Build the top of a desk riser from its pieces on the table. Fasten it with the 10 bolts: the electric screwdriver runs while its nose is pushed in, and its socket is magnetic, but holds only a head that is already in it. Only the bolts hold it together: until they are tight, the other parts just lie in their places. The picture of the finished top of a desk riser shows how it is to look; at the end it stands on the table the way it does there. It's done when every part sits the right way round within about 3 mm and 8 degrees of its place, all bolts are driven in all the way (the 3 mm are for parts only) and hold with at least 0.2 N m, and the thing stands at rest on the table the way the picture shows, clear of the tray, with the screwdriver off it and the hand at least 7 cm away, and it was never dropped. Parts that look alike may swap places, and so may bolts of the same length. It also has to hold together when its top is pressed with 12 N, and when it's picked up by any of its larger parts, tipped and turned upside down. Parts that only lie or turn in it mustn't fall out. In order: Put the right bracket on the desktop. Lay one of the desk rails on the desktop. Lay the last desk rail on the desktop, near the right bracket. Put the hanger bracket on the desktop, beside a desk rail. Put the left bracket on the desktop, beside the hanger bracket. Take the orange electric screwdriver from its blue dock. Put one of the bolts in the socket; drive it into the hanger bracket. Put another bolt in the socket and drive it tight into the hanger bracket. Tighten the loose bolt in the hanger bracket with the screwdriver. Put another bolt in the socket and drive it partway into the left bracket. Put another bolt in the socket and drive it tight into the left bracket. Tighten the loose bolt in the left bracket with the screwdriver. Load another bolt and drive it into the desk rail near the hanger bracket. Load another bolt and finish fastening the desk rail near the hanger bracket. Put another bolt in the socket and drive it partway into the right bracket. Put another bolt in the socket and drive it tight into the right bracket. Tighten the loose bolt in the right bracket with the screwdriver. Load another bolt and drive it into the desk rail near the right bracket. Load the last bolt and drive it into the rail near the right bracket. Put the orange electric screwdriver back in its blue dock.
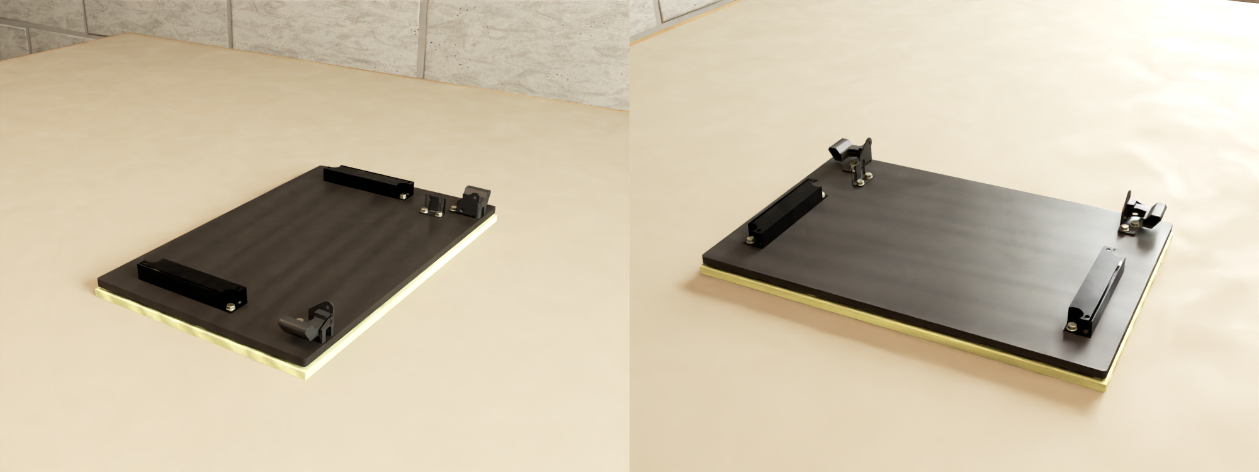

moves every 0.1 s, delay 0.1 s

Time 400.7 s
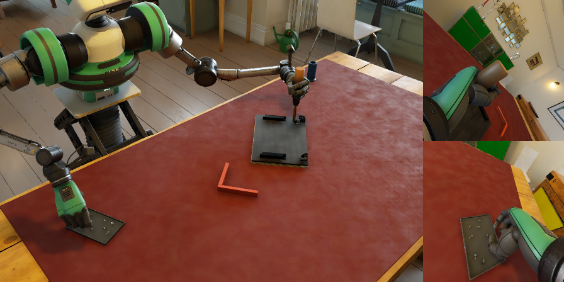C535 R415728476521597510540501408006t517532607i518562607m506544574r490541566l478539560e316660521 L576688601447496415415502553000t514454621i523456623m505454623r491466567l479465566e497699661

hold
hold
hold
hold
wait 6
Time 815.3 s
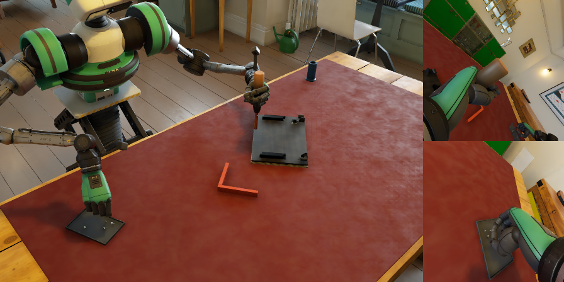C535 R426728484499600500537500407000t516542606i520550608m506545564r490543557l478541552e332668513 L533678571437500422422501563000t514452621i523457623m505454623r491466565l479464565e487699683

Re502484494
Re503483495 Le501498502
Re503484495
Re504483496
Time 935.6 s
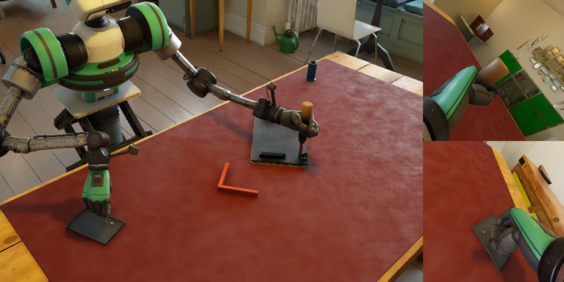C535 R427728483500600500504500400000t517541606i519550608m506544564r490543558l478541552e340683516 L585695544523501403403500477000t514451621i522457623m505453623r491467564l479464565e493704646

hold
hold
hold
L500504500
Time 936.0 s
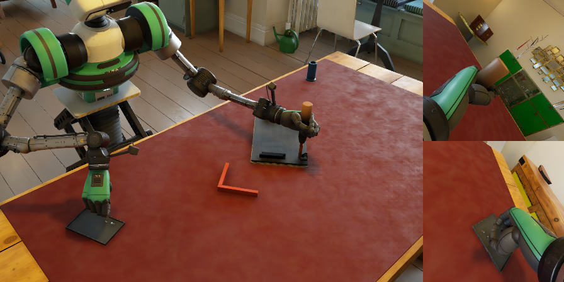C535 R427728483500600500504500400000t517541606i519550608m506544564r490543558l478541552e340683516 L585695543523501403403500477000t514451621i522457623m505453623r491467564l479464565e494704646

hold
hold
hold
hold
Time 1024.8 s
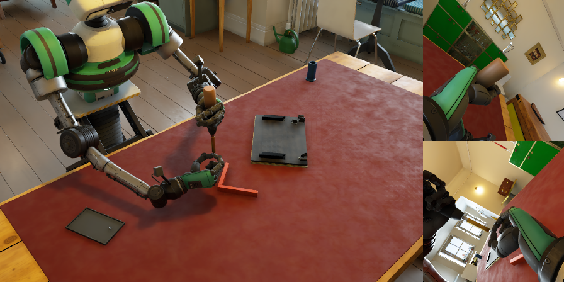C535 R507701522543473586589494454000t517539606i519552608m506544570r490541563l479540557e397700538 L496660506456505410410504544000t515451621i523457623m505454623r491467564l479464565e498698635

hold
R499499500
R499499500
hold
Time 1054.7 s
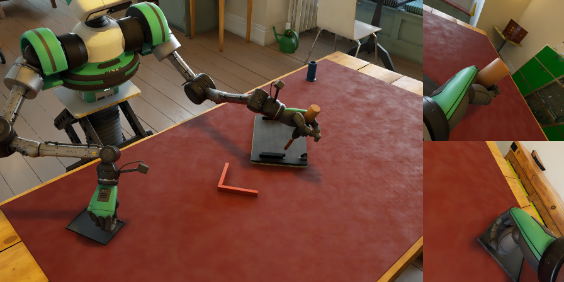C535 R431737477500600501486501401000t517541606i519550608m506545564r490543557l478541552e349678511 L587693534548541423418491444000t515451621i523457623m505454623r491467564l479464565e492697621

R493503501
R490501502
R489499502
R490499502
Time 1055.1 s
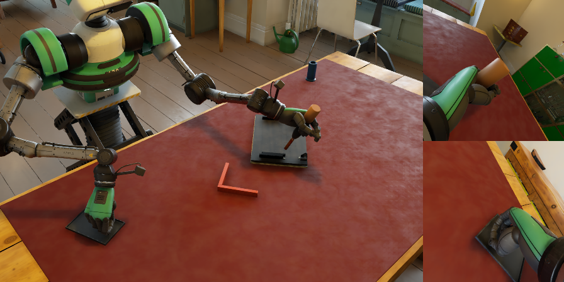C535 R428738477500600501486501401000t517541606i519550608m506545564r490543557l478541552e347678511 L587693534548541423418491444000t515451621i523457623m505454623r491467564l479464565e492697621

R490499501
R490500502
R489500502
R490499502
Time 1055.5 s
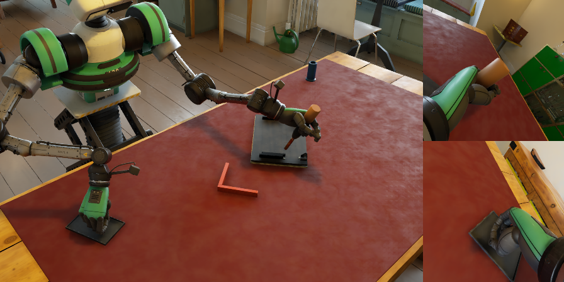C535 R424738477500600501486501401000t517541606i519550608m506545564r490543557l478541552e343676512 L587693534548541423418491444000t515451621i523457623m505454623r491467564l479464565e492697621

R495497501t502510493i502492493m500500502r500499502l500500501
R499493500t501500498i500502498m500499505r499500504l501499504
R501486500t500493501i499510500m500499508r500499504l501498507
R500479500t500492502r500499503
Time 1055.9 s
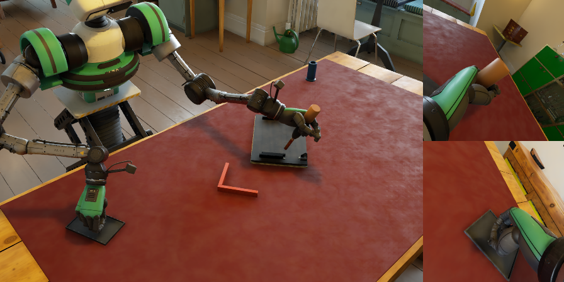C535 R422736478500600501486501401000t518541605i519552606m506544568r490542560l479540554e341675512 L587693534548541423418491444000t515451621i523457623m505454623r491467564l479464565e492697621

R499478500t500493501m500500505r500500502l500499504
R499482500r500500502 L499498501
R500490501r500500502
R500495500r500500502
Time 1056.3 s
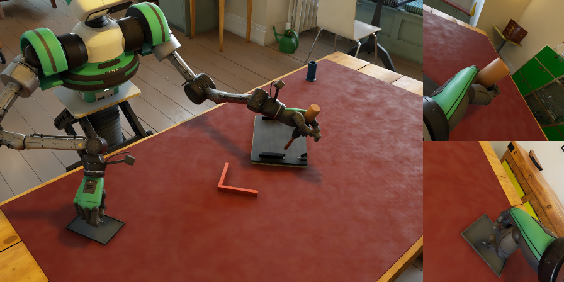C535 R422728478500600501486501401003t518533606i518560608m507543574r490542563l479539559e340673511 L587693534548541423418491444000t515451621i523457623m505454623r491467564l479464565e492697621

Rr500500502
Rr500499501
Rr500499501
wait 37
Re501494498
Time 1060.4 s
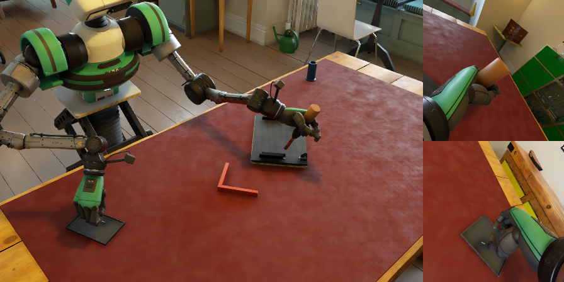C535 R422728478500600501486501401003t518533606i518560608m507543574r490541566l479539560e340673511 L587693534548541423418491444000t515451621i523457623m505454623r491467564l479464565e492697621

Re502486494
Re503480493
R500500501e503479493
Re504478494
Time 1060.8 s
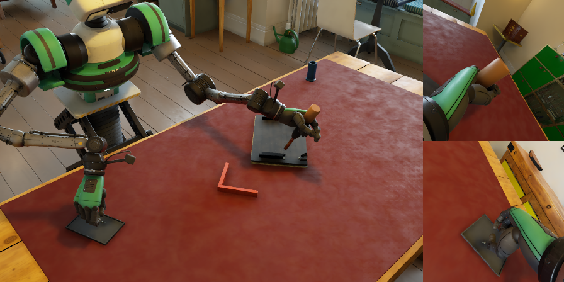C535 R422728478500600501486500401003t518533606i518560608m507543574r490541566l479539560e340668509 L587693534548541423418491444000t515451621i523457623m505454623r491467564l479464565e492698621

Re504480494
Re504480495
Re505480495
Re506479495
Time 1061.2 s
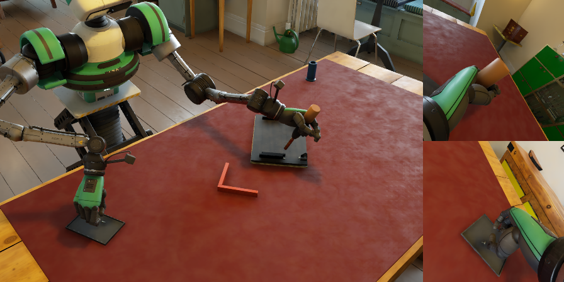C535 R422728478500600501486501401003t518533606i518560608m507543574r490541566l479539560e342659507 L587693534548541423418491444000t515451621i523457623m505454623r491467564l479464565e492697621

Re507479496
Re508478497
Re509477497
Re510477498
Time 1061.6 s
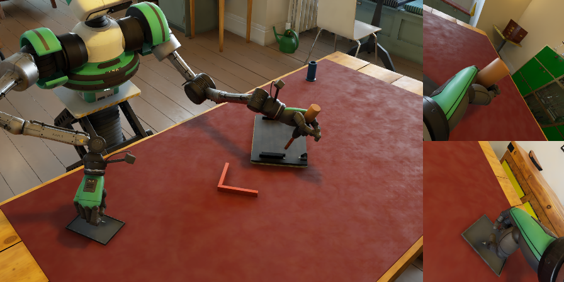C535 R422728478500600501486501401003t518533606i518560608m507543574r490541566l479539560e345650505 L587693534548541423418491444000t515451621i523457623m505454623r491467564l479464565e492697621

Re510478499
hold
hold
hold
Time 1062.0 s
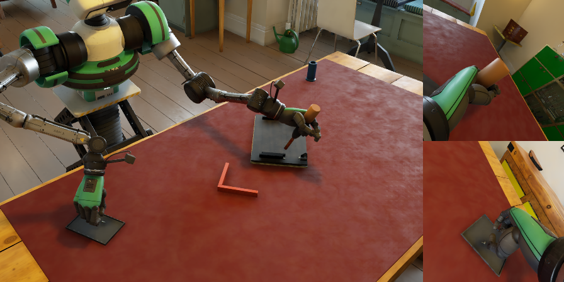C535 R422728478500600501486501401003t518533606i518560608m507543574r490541566l479539560e348642505 L587693535548541423418491444000t515451621i523457623m505454623r491467564l479464565e492696621

hold
hold
R499499500
hold
hold
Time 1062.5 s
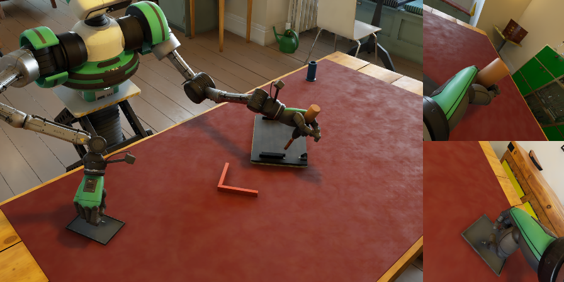C535 R422728478500600501486501401003t518533606i518560608m507543574r490541566l479539560e348642505 L587693534548541423418491444000t515451621i523457623m505454623r491467564l479464565e492696621

R500499500500498500500t500499500i500502500
R500499501500493500500
R500498502500488500500t500499500e486506503
R499497502500484500500
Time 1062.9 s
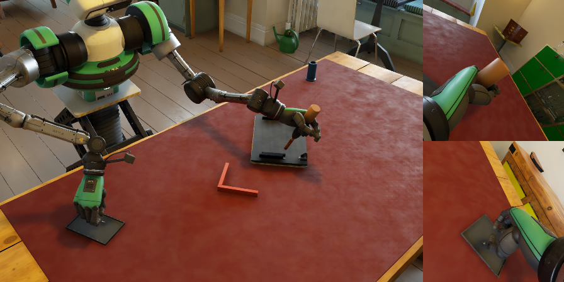C535 R422728478500600501490501400005t518533606i518562608m507543574r490541566l479539560e347642505 L587693534548541423418491444000t515451621i523457623m505454623r491467564l479464565e492696621

R499497503499482500500i499500500e478510506
R500496502499481499500
R500497502500480499500
R500496502500480499500
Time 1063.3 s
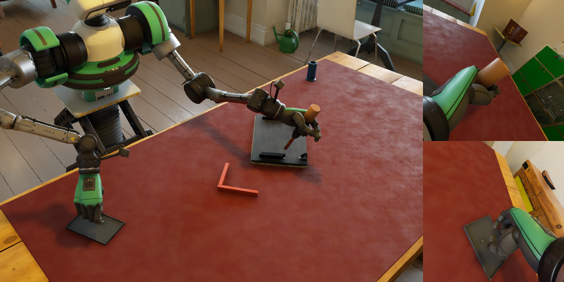C535 R422727479500600500515500401005t518532606i518562608m507543574r490541566l479539560e339646507 L587693534548541423418491444000t515451621i523457623m505454623r491467564l479464565e492697621

R499497503500480500500
R499498502500481500500
R500498502500481500500
R500498502501481500500
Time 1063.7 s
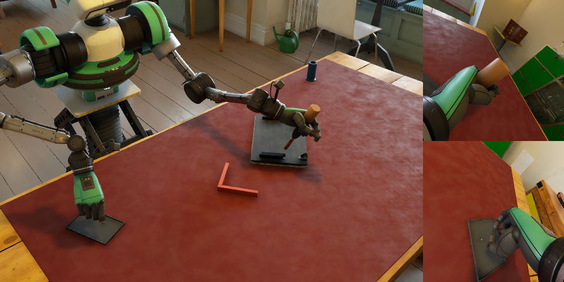C535 R422726480500600500543500410005t518532606i518562608m507543574r490541566l479539560e332646510 L587693534548541423418491444000t515451621i523457623m505454623r491467564l479464565e492697621

R500498502501480500500
R500498501501480500500
R499499501501481500500
R500499501501481500500
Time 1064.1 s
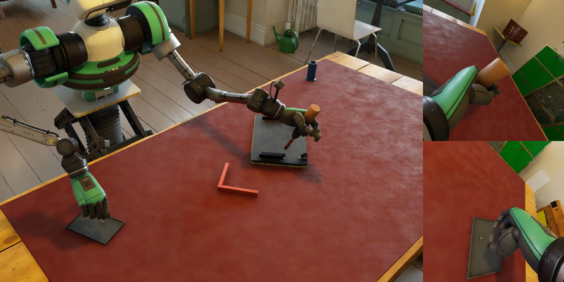C535 R422725480499600501566501425005t518532606i518562608m507543574r490541566l479539560e327646512 L587693534548541423418491444000t515451621i523457623m505454623r491467564l479464565e492697621

R500499501501481500500
R500499501501480501500
R500499502501480501500
R500499502502480501500
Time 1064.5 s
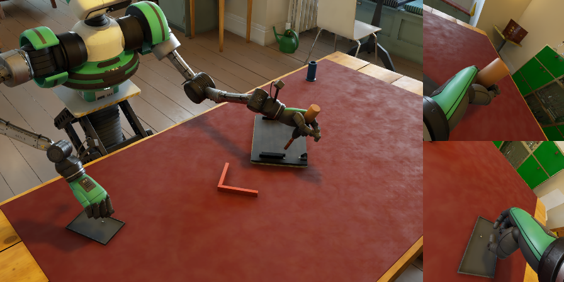C535 R422725481498600502584503446005t518532606i518562608m507543574r490541566l479539560e326646513 L587693534548541423418491444000t515451621i523457623m505454623r491467564l479464565e492697621

R500500501502481501500
R500500501502481501500
R500500501501480501500
R500500502501480501500
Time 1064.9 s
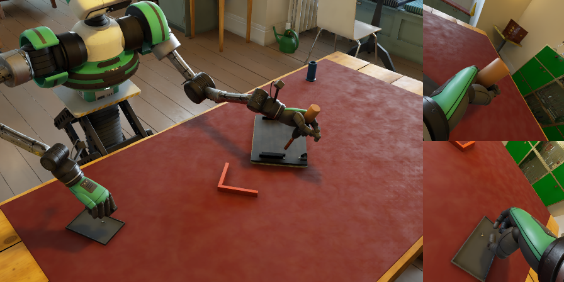C535 R422725481495600503597505475005t518532606i518562608m507543574r490541566l479539560e328646512 L587693534548541423418491444000t515451621i523457623m505454623r491467564l479464565e492697621

R500500502502480501500
R500500501502480501500
R500500501502480501500
R500500501502480501500
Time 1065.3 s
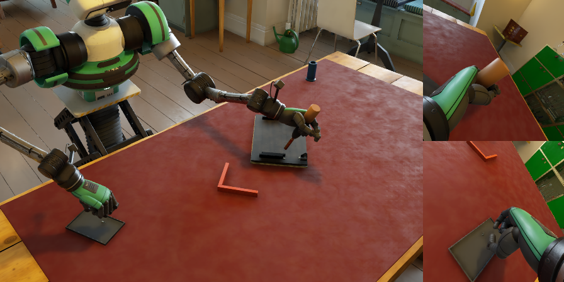C535 R423725482493600504600507500005t518532606i518562608m507543574r490541566l479539560e331647511 L587693534548541423418491444000t515451621i523457623m505454623r491467564l479464565e492697621

R500500501502481501500
R500500501501481501500
R499500501501480501500
R500501501501480502500
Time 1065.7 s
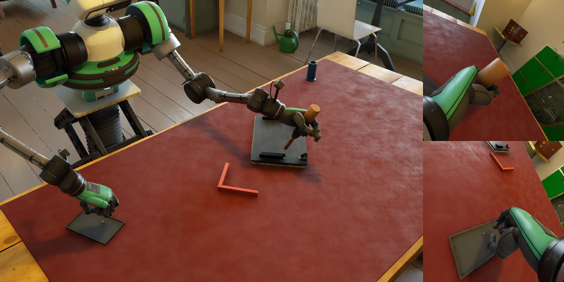C535 R423725482491599504596508528005t518532606i518562608m507543574r490541566l479539560e336648508 L587693534548541423418491444000t515451621i523457623m505454623r491467564l479464565e492697621

R500501501502481502500e519499493
R500501502502481502500
R500500501502481502500
R501499501501481501500
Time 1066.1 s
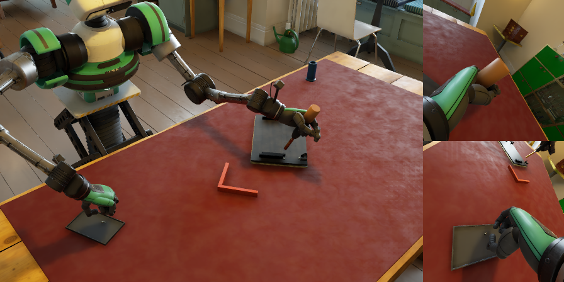C535 R422726482487599503584509554005t518532606i518562608m507543574r490541566l479539560e343648506 L587694535548541423418491444000t515451621i523457623m505454623r491467564l479464565e492698621

R500500501501480501500
R499500501502480502500
R500500501502481502500
R500501501502481502500
